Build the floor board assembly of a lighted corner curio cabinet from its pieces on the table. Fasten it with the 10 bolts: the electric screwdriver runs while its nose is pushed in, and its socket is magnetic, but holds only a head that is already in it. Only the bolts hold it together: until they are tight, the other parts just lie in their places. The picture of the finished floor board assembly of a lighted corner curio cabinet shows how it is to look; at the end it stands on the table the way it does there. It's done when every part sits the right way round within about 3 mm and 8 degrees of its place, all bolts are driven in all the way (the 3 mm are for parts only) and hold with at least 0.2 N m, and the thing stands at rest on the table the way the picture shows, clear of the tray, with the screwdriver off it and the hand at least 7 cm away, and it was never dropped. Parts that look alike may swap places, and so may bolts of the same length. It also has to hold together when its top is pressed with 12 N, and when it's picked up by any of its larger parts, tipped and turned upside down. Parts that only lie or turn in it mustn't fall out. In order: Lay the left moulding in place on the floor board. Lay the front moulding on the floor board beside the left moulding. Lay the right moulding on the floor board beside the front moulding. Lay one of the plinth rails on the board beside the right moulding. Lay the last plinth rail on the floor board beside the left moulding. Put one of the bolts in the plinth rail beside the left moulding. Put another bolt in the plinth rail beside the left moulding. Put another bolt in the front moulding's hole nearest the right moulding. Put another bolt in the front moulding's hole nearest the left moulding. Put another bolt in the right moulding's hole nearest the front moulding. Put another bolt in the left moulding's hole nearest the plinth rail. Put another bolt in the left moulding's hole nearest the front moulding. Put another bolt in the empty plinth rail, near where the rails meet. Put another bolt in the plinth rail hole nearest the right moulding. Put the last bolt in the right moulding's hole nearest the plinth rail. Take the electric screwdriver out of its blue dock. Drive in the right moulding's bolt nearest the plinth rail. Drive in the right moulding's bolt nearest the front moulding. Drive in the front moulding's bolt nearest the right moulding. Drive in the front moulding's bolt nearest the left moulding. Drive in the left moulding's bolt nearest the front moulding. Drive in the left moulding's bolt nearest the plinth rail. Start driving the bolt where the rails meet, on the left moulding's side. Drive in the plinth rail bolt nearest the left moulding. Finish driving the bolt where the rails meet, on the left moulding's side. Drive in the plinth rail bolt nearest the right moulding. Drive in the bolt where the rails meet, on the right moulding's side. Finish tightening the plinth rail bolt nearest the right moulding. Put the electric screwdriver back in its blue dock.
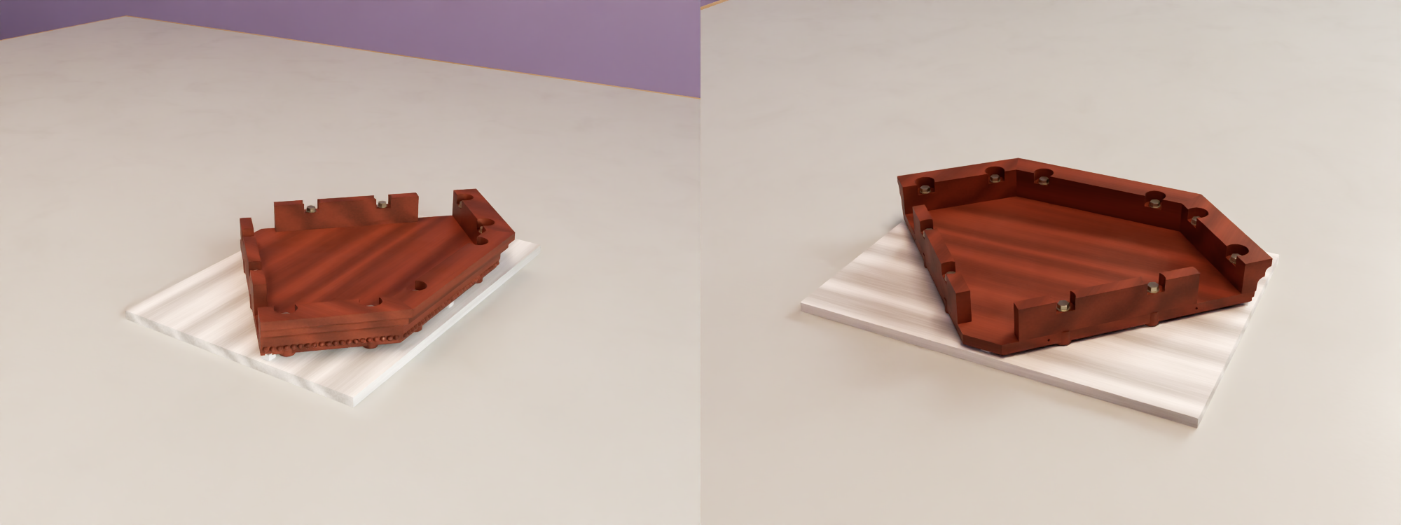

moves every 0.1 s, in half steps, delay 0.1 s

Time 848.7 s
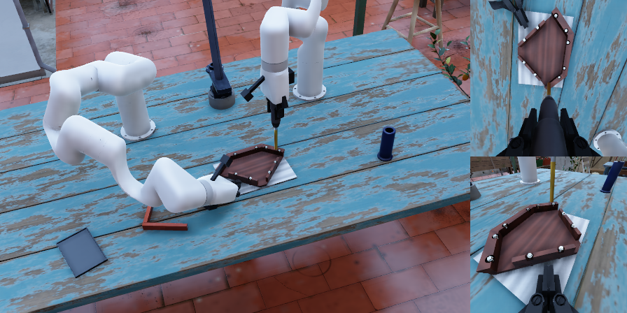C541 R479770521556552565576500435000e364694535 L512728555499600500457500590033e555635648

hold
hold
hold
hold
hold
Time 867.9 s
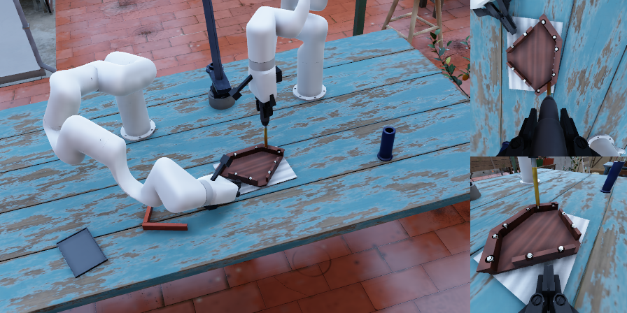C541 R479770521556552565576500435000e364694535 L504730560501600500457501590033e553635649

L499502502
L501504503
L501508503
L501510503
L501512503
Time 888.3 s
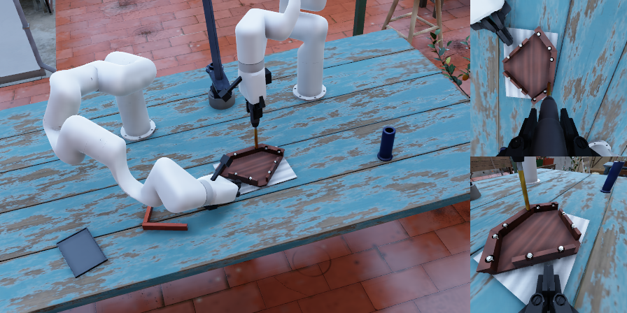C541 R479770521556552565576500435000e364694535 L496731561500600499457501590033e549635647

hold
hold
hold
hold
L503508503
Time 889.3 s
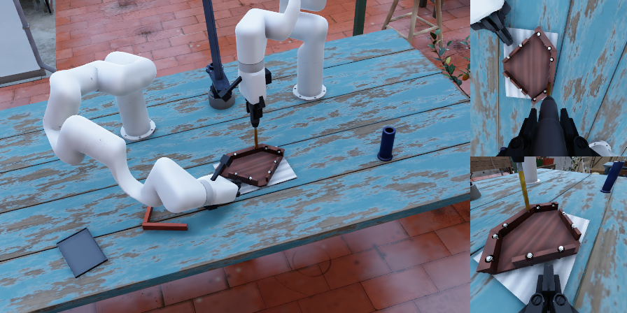C541 R479770521556552565576500435000e364694535 L496731561500600499457501590033e549635647

hold
hold
L501510503
L501512503
hold
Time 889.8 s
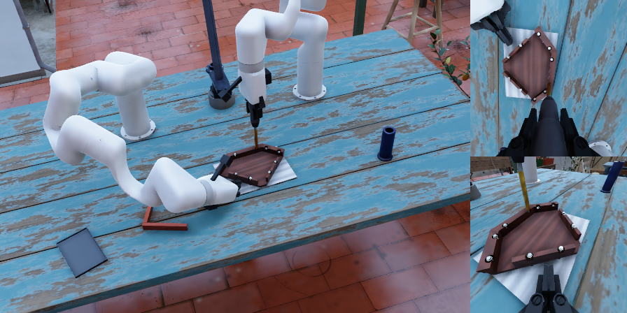C541 R479770521556552565576500435000e364694535 L496731561500600499457501590033e549635647

L503510503
hold
hold
hold
hold
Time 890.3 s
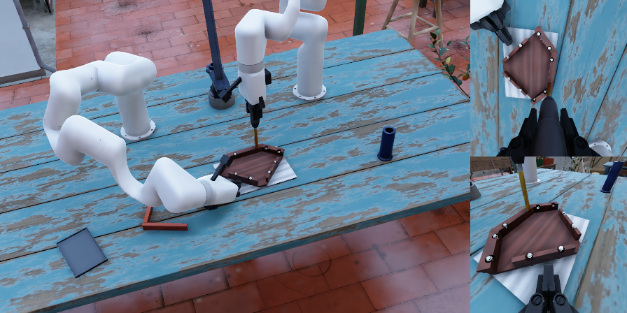C541 R479770521556552565576500435000e364694535 L496731561501600499457501590033e548635647

hold
L503510503
hold
hold
L503510503
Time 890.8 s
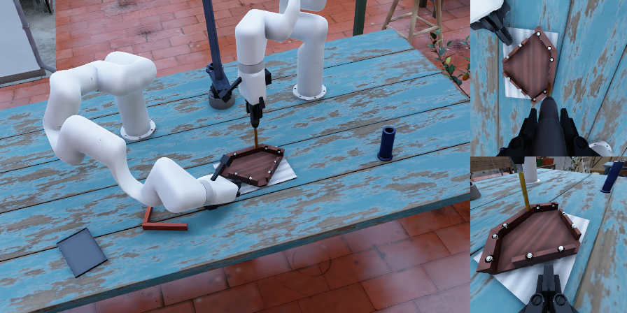C541 R479770521556552565576500435000e364694535 L496731561500600499457501590033e548635647

hold
hold
L503512503
hold
hold
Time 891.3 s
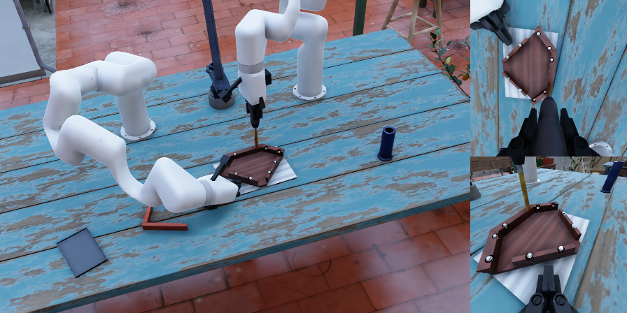C541 R479770521556552565576500435000e364694535 L496732561500600499457501590033e548635647

hold
hold
hold
L503512503
hold
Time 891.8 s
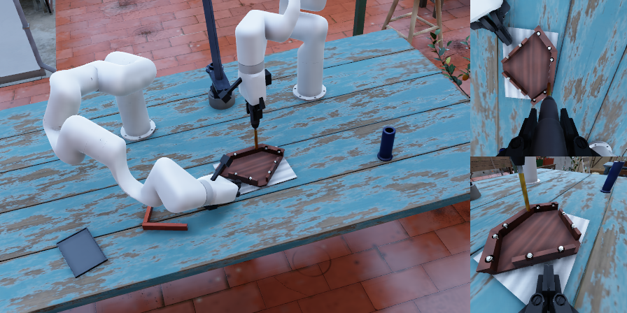C541 R479770521556552565576500435000e364694535 L496732561500600499457501590033e548635647

hold
hold
hold
hold
hold
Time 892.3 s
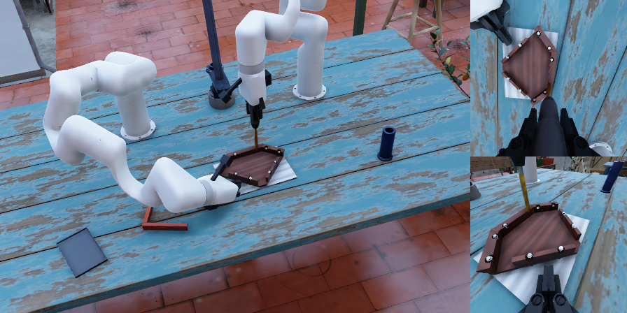C541 R479770521556552565576500435000e364694535 L496732561500600499457501590033e548635647

L503512503
hold
hold
hold
hold
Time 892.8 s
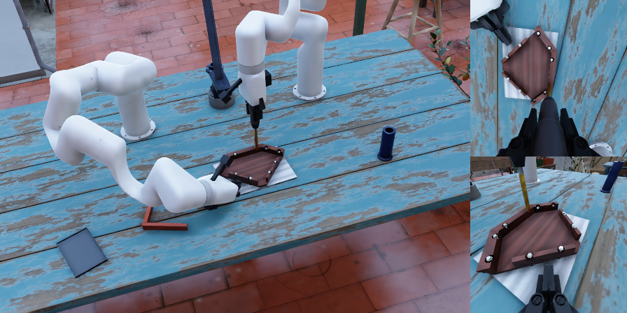C541 R479770521556552565576500435000e364694535 L496732561500600499457501590033e548635647

hold
hold
hold
L503512503
hold
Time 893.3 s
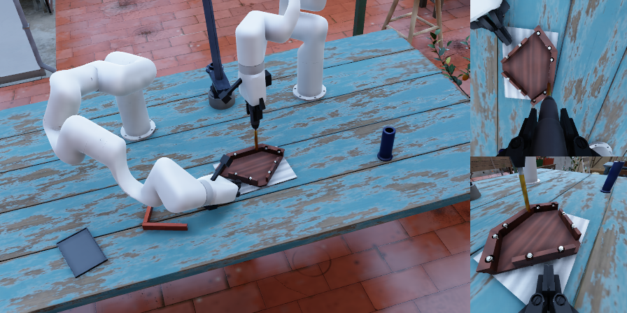C541 R479770521556552565576500435000e364694535 L496732561500600499456501590033e548635647

hold
hold
hold
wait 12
L501508503
L501506503
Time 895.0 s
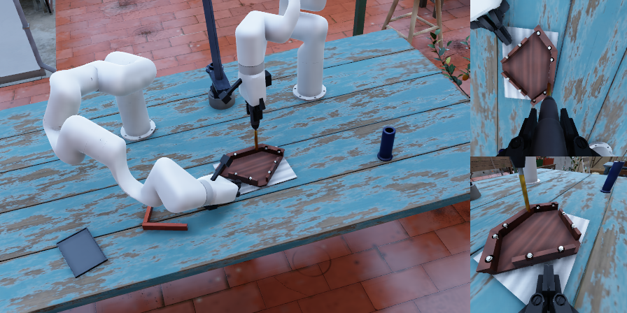C541 R479770521556552565576500435000e364694535 L496733561500600499457501590033e548635647

L502502501
L500496500
L501488498
L500482500
L498474499
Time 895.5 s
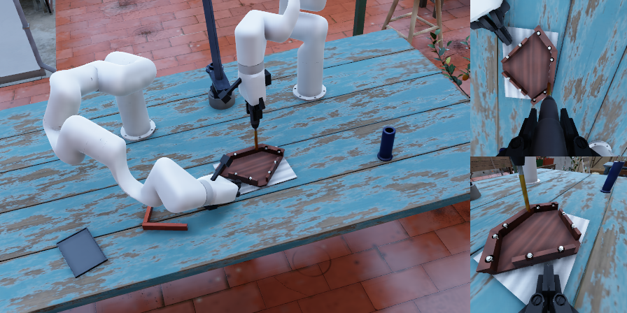C541 R479770521556552565576500435000e364694535 L496732561501600499457501590033e548635647

L498476499
L494482498
L482484492
L462490486
L440498478
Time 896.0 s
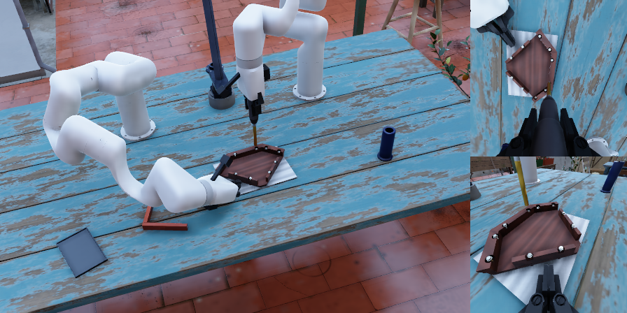C541 R479770521556552565576500435000e364694535 L494727560501600500457501590033e548635647

L431502473
L431502473
L446502479
L468502488
L486502496
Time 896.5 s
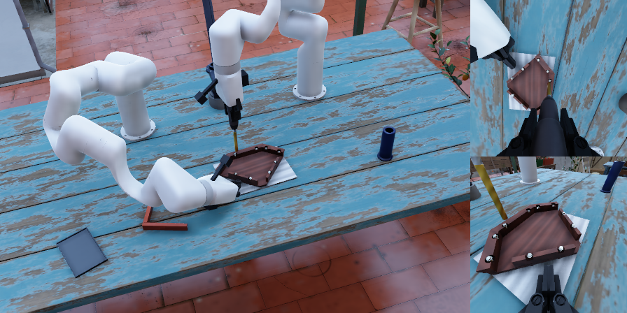C541 R479770521556552565576500435000e365694535 L480727554501600500457501590033e540637636

L494498498
hold
hold
hold
hold
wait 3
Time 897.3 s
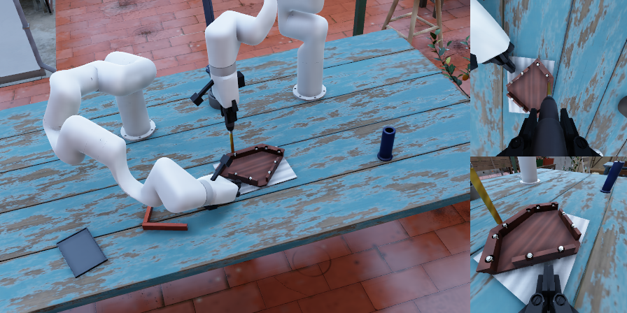C541 R479770521556552565576500435000e364694535 L477727553501600500457501590033e539637635

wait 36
L502500501
L506502502
L508506506
L507506503
L506506502
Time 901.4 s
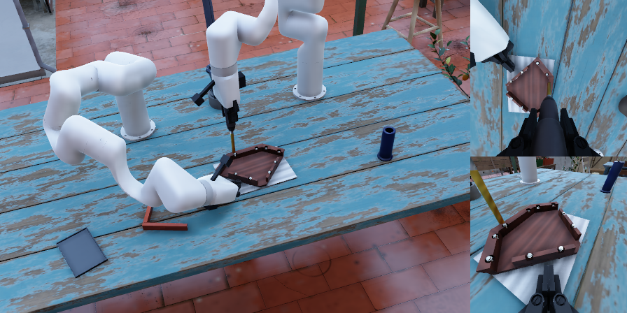C541 R479770521556552565576500435000e364694535 L478728554501600500457501590033e539637635

L504504502
L502504501
hold
hold
hold
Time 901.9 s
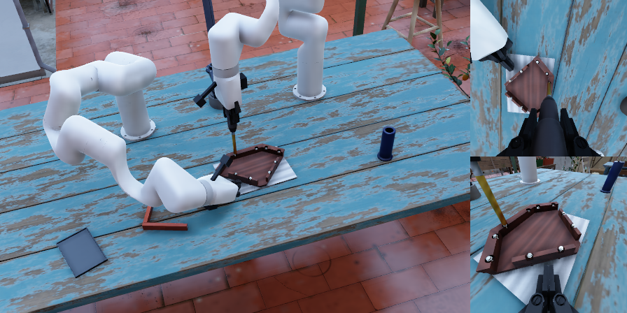C541 R479770521556552565576500435000e364694535 L478730554501600500457501590033e540637635

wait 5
L500496500
L498496499
hold
hold
L500502500
hold
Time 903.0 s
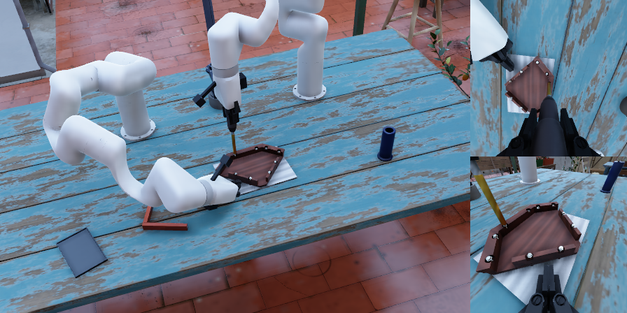C541 R479770521556552565576500435000e364694535 L478729554501600500457501590033e540637635

hold
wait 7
L500500500
L499502502
L501504503
L501504503
